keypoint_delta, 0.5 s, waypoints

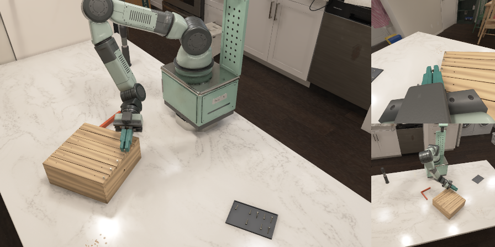R -207 769 843, -4 33 -94, -100 1 5, 6. Camera 913, 0 62 78, 100 0 0

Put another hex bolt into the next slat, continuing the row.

R495516513489489496500487496
